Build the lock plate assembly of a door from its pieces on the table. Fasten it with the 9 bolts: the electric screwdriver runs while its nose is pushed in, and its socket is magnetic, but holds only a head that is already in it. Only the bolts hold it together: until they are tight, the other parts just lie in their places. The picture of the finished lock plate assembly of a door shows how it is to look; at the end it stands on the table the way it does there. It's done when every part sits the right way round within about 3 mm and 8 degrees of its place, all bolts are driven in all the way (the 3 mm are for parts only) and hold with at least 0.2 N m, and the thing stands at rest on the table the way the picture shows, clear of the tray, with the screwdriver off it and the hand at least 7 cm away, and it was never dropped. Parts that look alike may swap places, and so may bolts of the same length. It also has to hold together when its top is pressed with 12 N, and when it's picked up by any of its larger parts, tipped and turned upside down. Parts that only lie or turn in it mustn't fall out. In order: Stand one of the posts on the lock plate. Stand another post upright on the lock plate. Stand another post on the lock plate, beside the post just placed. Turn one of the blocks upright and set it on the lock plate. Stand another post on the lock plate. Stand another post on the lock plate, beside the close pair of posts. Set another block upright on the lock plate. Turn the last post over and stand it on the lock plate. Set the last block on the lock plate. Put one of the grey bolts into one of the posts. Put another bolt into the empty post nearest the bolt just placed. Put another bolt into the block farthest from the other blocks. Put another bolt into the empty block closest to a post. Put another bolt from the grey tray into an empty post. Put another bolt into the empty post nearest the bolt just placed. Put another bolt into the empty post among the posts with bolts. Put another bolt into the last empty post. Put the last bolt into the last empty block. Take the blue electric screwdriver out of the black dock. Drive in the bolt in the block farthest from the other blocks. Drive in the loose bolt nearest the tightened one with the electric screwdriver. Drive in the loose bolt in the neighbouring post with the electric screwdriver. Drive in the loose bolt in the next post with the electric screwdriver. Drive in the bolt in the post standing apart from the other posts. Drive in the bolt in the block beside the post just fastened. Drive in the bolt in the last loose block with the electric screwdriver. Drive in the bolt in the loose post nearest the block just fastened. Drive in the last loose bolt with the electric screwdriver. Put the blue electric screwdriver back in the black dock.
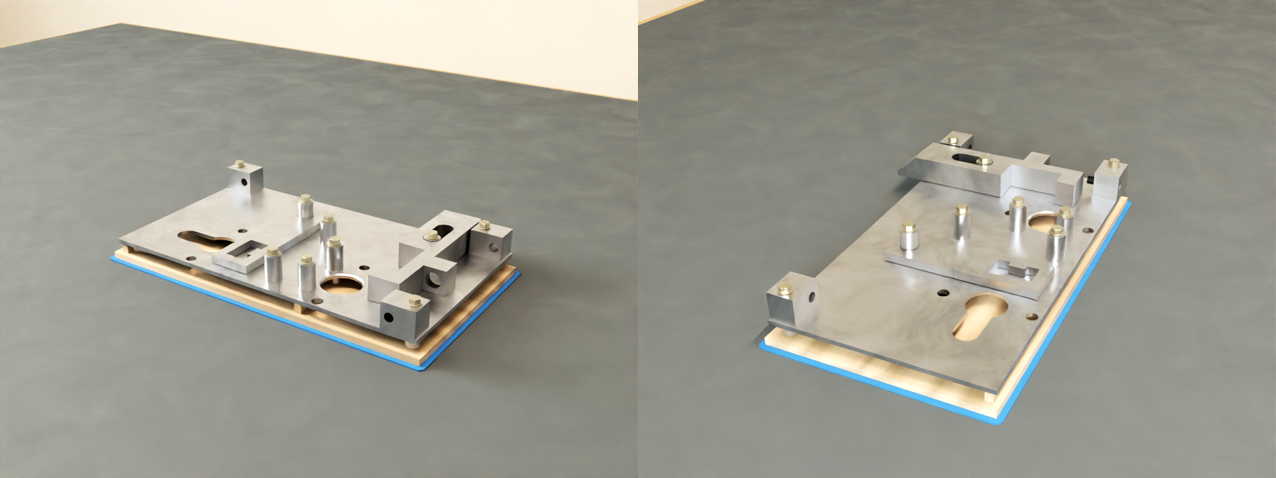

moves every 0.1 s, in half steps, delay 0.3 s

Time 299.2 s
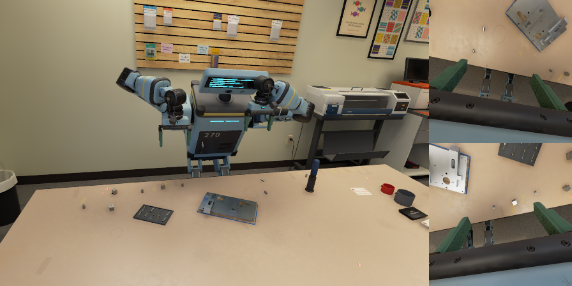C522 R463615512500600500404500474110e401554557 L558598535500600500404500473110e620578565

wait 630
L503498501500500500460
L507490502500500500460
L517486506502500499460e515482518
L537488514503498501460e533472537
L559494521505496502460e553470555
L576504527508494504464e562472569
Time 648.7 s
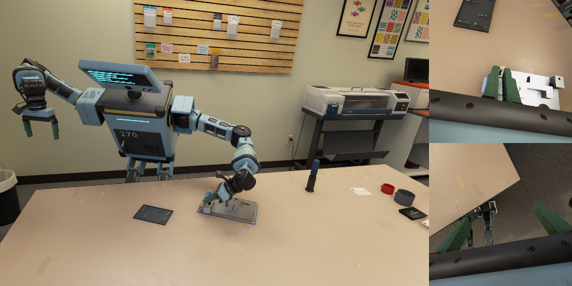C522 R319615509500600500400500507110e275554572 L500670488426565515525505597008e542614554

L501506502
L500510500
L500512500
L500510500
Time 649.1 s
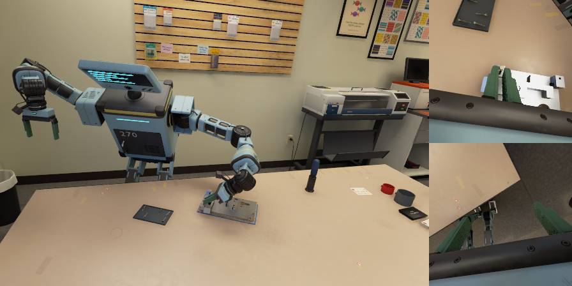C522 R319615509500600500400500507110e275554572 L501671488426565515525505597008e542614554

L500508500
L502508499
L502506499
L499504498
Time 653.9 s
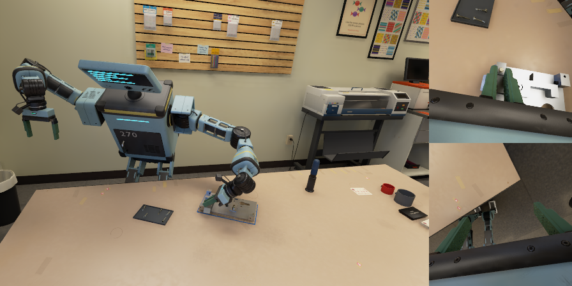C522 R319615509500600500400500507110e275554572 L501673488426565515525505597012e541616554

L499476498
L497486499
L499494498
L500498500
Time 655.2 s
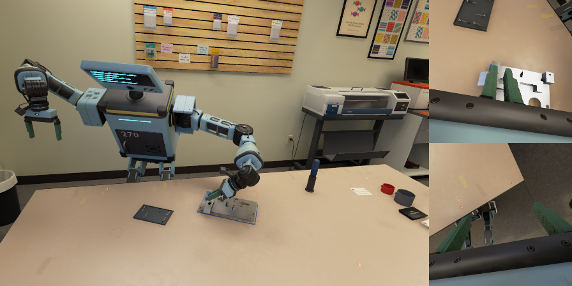C522 R324615507500600500400500504110e278554570 L507666491426566513522505597012e545614558

B493529531
B494525527
B495519520
B497511512
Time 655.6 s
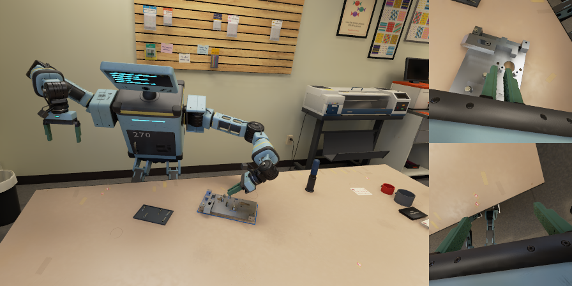C522 R348615503500600500400500495110e294554562 L531667504425565506513505599012e561613573

B499505505
B500506506
B499513514
B498521522
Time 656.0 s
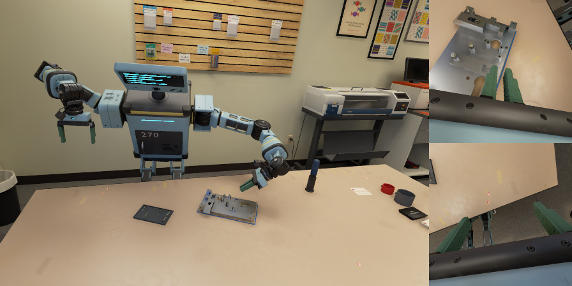C522 R361614502500600500401500489110e306554556 L544667513424565502507506600012e572613585

B498528528
B497531531
B497532532
B498530530
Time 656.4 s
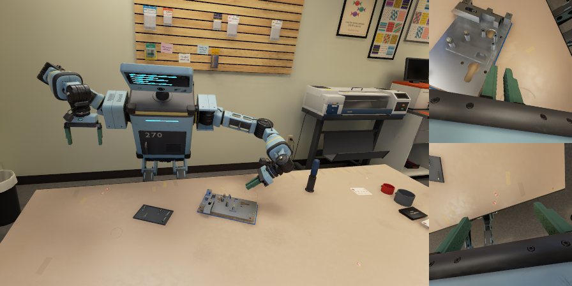C522 R372615500500600500401500485110e313554553 L554667519424566499503505600012e578614592

B498525526
B498518519
B499511511
hold
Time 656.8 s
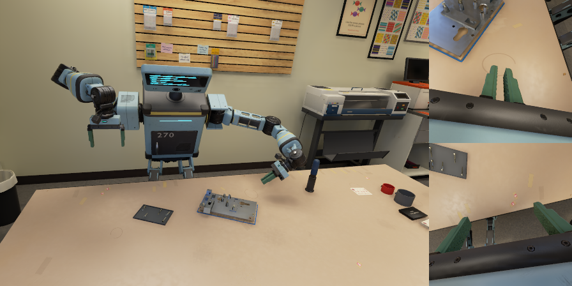C522 R396614498500600500403500476110e333554545 L576667534425565492494505600012e593613609

hold
hold
hold
hold
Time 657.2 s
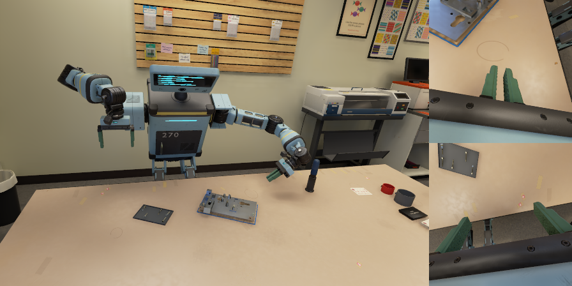C522 R403614498500600500404500473110e341554543 L582667539425565489491505599012e598613616

hold
hold
hold
hold
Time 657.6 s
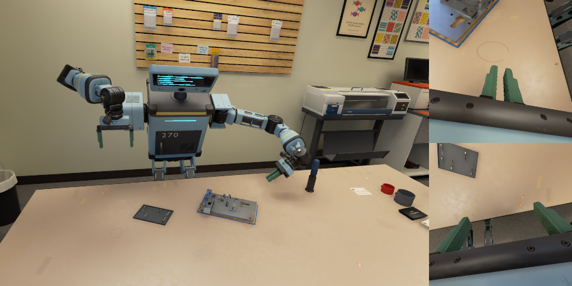C522 R403615498500600500404500473110e340554543 L581667539425565490491505599012e598614616

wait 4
L497498499500500500513
L494490496
L485484493500504496500
L467480485500512489500
L448482477501520485500
L433486470500528478500
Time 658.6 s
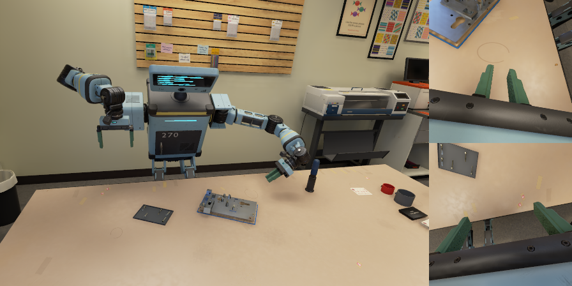C522 R403615498500600500404500473110e340554543 L581666539425565490491505599025e598613616

L421490466499534470500
L415494461496536467500
L413496462494536468500
L416494463492538469500
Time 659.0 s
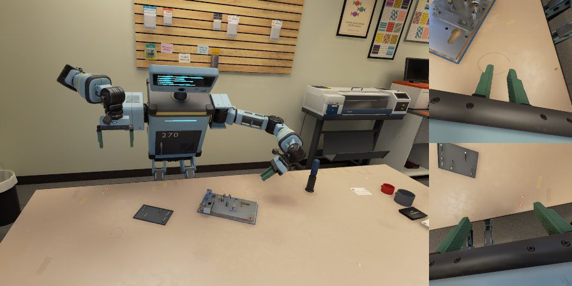C522 R403615498500600500404500473110e340554543 L571662534432573500505505600025e598613610

L416494463491540469500e475492417
L416498463487540471500
L416502463484538470500
L415504466482538470500
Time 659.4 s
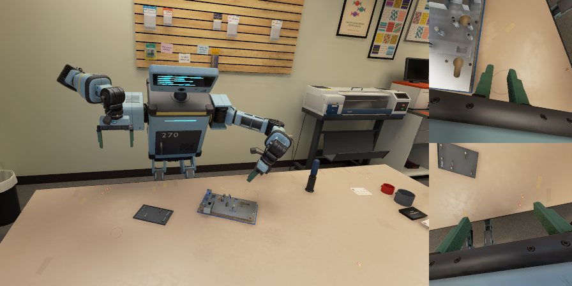C522 R403615498500600500404500473110e340554543 L552661526454588512534504594025e594614594

L412504465481540471500
L411502461477540474500
L412502458474540476500
L412504460472540476500
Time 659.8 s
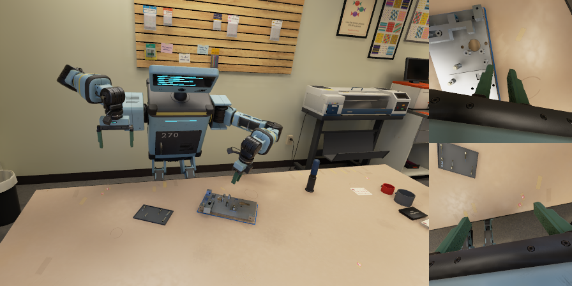C522 R403615498500600500404500473110e340554543 L534661518479597512560503580025e587613576

L411506463471542479500e438488438
L407506462470542482500
L405506459467542485500
L404508455465542487500
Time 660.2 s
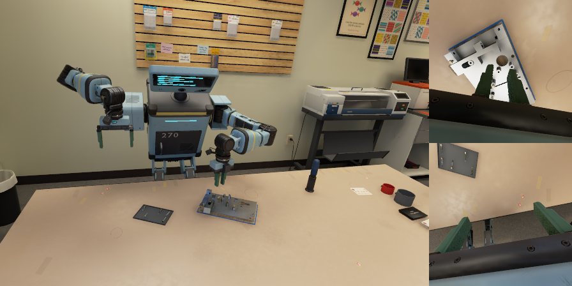C522 R403615498500600500404500473110e340554543 L514661509500600497582502557025e574612560

L404510455464542490500
L403514458463542493500e441504467
L401518458463542497500
L400518456463542499500
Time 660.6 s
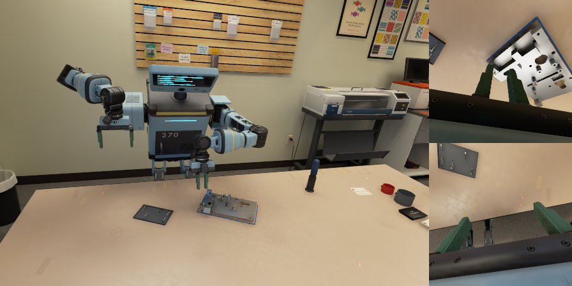C522 R403615498500600500404500473110e340554543 L494663500507596472596501528025e560610548

L401522458466540500500
L404526459467536504500e452528486
L413532462472530506500
L431534470481522505500
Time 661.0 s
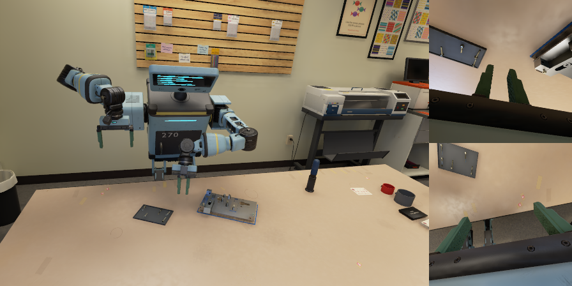C522 R403615498500600500404500473110e340554543 L472666491498584446600500497025e547613542

L454534479489514504500
L474530488
L490522495
L497512499
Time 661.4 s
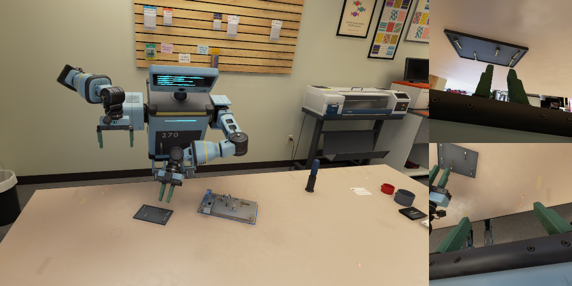C522 R403615498500600500404500473110e340554543 L453672484483572433597499475025e537619540

L502504499
hold
hold
hold
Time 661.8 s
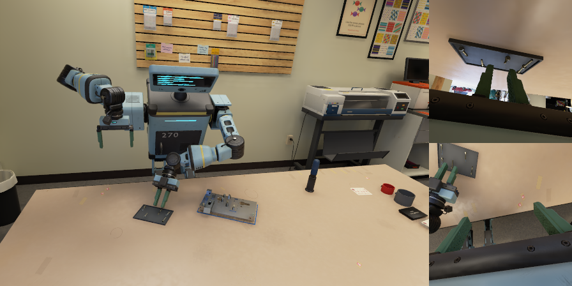C522 R403615498500600500404500473110e340554543 L450677482480571432596500472025e534623540

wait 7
L502500499500500500490
L504504500
L507506502500498500500e504498500
L509508501
L506508500
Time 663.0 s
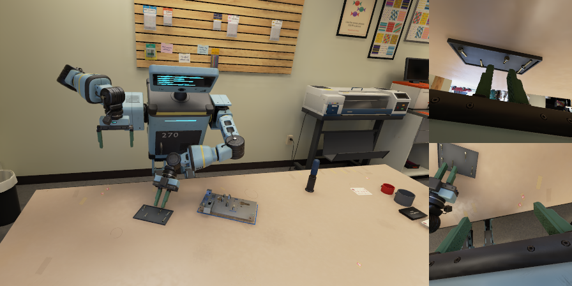C522 R403615498500600500404500473110e340554543 L450677482480571432596500472017e534623540

L503510501
L500512500
L500512500
L500510500
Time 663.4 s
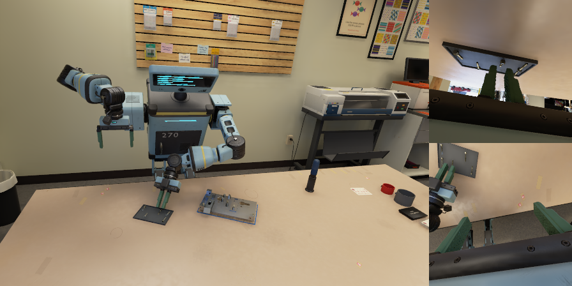C522 R403615498500600500404500473110e340554543 L452679482481571432596500473015e535623540

L500506500
L502504499
L500504500
L500504500
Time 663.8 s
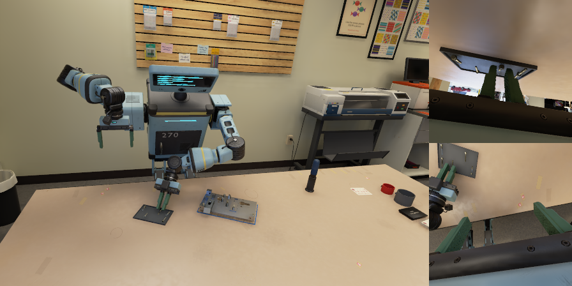C522 R403615498500600500404500473110e340554543 L452681482481571432596500473015e535625540

L500504500
hold
L502504499
hold
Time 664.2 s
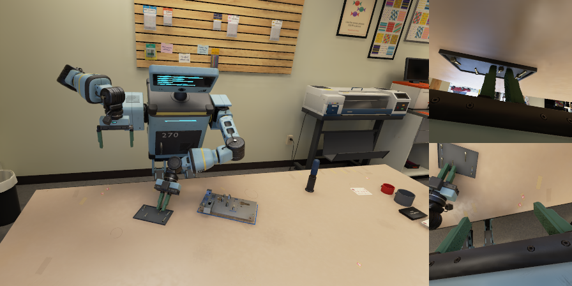C522 R403615498500600500404500473110e340554543 L452682482481571432596500473015e535625541

L500500500
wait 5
L500500500500500500491
hold
hold
hold
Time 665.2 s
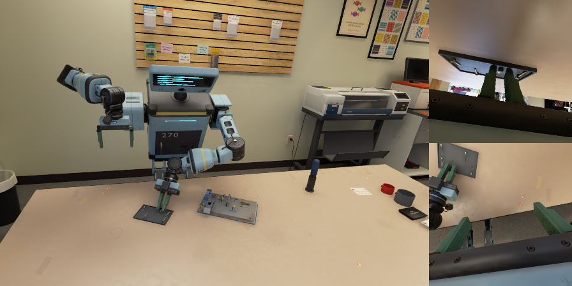C522 R403615498500600500404500473110e340554543 L452682482481571432596500473015e535626541

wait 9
L500494500
L500484500
L508468504502500499500
L521452509506504498500
L544448514517510494500
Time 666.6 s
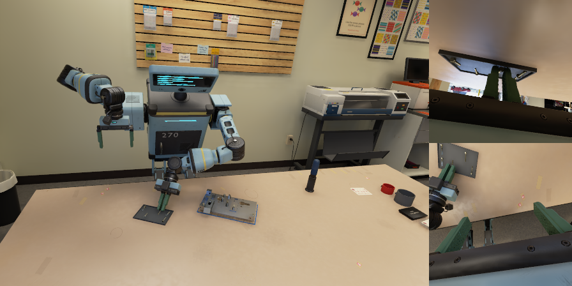C522 R403615498500600500404500473110e340554543 L452681482481571432596500473008e535625541

L567452520533518490500
L580458525543526484500e563422513
L587466531546530481500
L585472534547530478500
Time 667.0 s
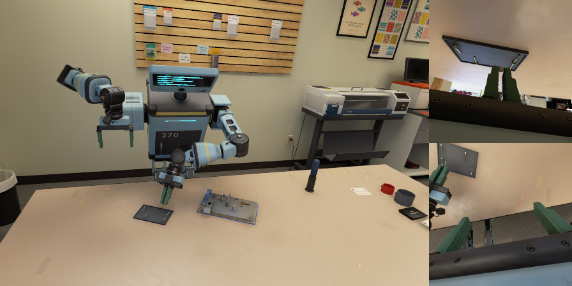C522 R403615498500600500404500473110e340554543 L457673484480575437595499470008e541619541

L586480536548530473500
L586482536547532472500
L585482534544532469500
L585486532540530466500
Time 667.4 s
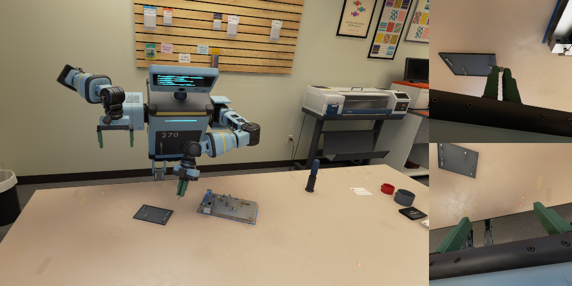C522 R403615498500600500404500473110e340554543 L475665490483593468587499451008e552605544

L585492532540530464500
L585498534539530462500
L588502535536530459500
L593506536532530456500e485480495
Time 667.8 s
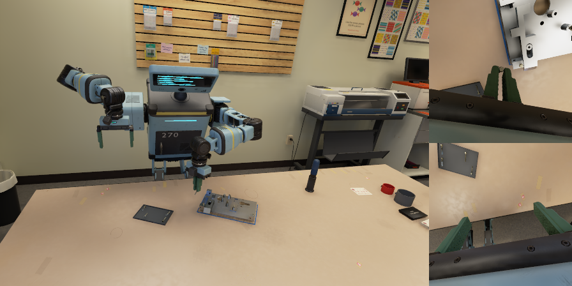C522 R403615498500600500404500473110e340554543 L493662498501600500574499433008e553599544

L596510534531530456500e482464496
Re500498500 L588514529526526460500e480458497
L577518522518520468500
L555524520511514479500
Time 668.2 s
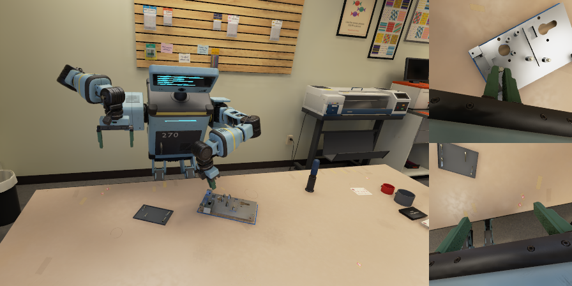C522 R403615498500600500404500473110e340554543 L512662505533592522557500418008e550595543

L533514507503506490500
L515516505
hold
hold
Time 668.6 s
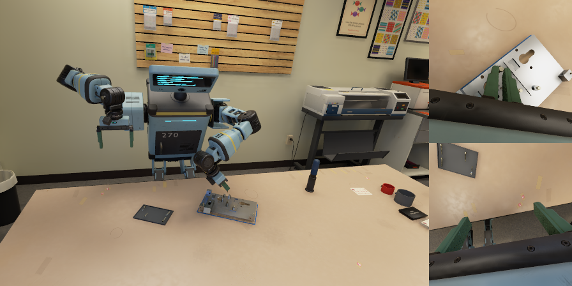C522 R403615498500600500404500473110e340554543 L528665510556578527543500410008e549591543

hold
hold
hold
hold
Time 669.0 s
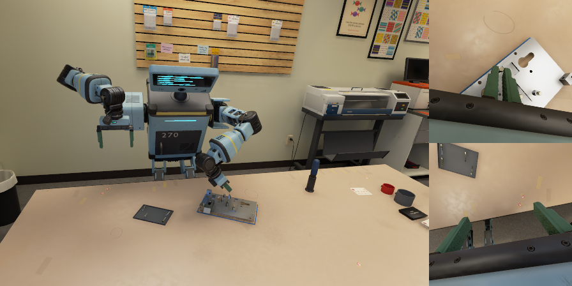C522 R403615498500600500404500473110e340554543 L530667511557577527543500410008e549592543

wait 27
L501500502
L501502504497500499500
L503502503
L503504501
L502506499498500501500
L500508500
L501506502
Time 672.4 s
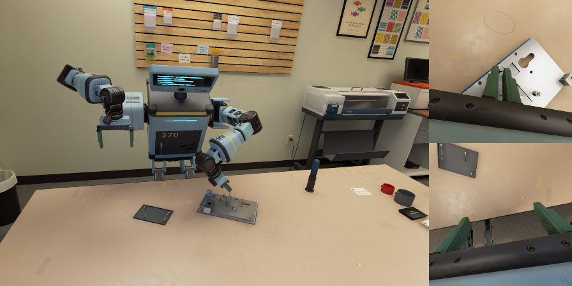C522 R403615498500600500404500473110e340554543 L530668512558577526543499410008e550591543

L501504502
hold
L500502500
L500502500
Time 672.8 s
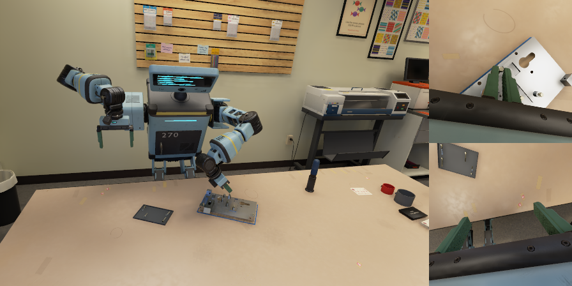C522 R403615498500600500404500473110e340554543 L530669512558578526543498410008e550592543

hold
hold
hold
hold
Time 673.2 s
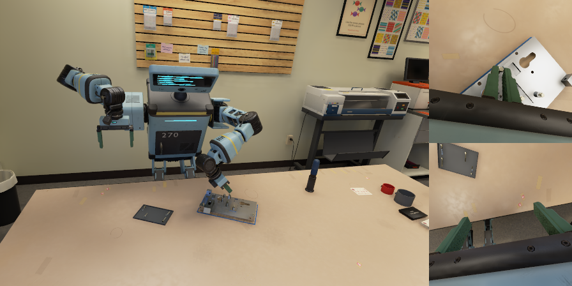C522 R403615498500600500404500473110e340554543 L530669512558578526543498410008e550592543

hold
L500502500
hold
L500504500
hold
L498506501
L497508499
L499512498
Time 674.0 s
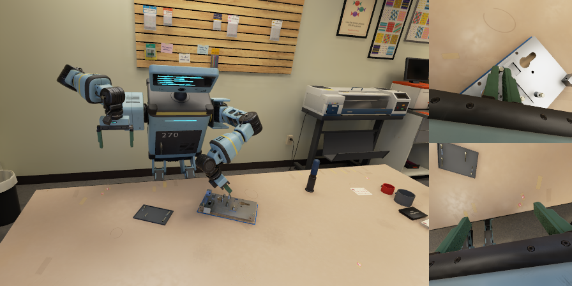C522 R403615498500600500404500473110e340554543 L530670512558578526543498410008e550593543

L501512497
L501512497e492502496
L502512499
L500510500
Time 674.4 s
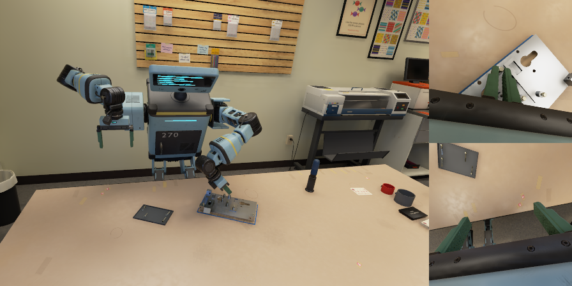C522 R403615498500600500404500473110e340554543 L530672512558578526543498410008e550594543

L501510502
L500504500
hold
L500502500
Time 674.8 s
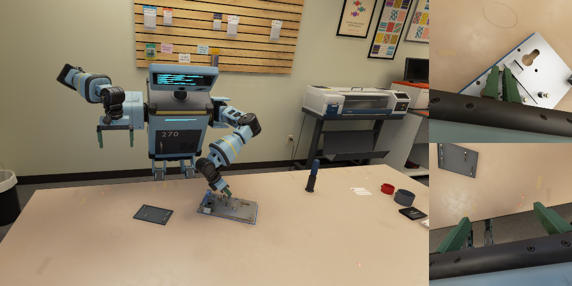C522 R403615498500600500404500473110e340553543 L530674511558578526543498410008e549595543

hold
hold
hold
hold
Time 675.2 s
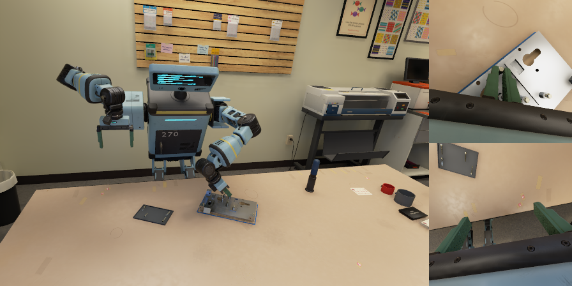C522 R403615498500600500404500473110e340553543 L530675511558578526543498410008e549595543

hold
hold
hold
hold
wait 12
